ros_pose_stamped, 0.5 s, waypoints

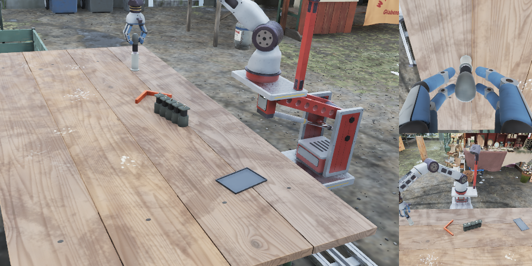R 753 -531 922, -1 0 -100, 100 0 -1, 37, tips 18 -26 147, 18 27 147, -18 27 147, -18 -26 147. Base. Camera 1535 1700 1544, -43 -79 -44, -89 44 7
pose: {position: {x: 0.7532, y: -0.5314, z: 0.9215}, orientation: {x: -0.707, y: -0.708, z: 0.003, w: 0.003}}
gripper: {position: 0.0371}
thumb: {thumb_x: 0.0184, thumb_y: -0.0264, thumb_z: 0.1468}
index: {index_x: 0.0184, index_y: 0.0267, index_z: 0.1467}
middle: {middle_x: -0.0184, middle_y: 0.0271, middle_z: 0.1467}
ring: {ring_x: -0.0184, ring_y: -0.0262, ring_z: 0.1469}
base: {forward: 0.0000, left: 0.0000, turn_left: 0.000}

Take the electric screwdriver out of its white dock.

pose: {position: {x: 0.7532, y: -0.5314, z: 0.9216}, orientation: {x: -0.707, y: -0.708, z: 0.003, w: 0.003}}
gripper: {position: 0.0193}
thumb: {thumb_x: 0.0184, thumb_y: -0.0167, thumb_z: 0.1468}
index: {index_x: 0.0184, index_y: 0.0173, index_z: 0.1467}
middle: {middle_x: -0.0184, middle_y: 0.0178, middle_z: 0.1467}
ring: {ring_x: -0.0184, ring_y: -0.0150, ring_z: 0.1469}
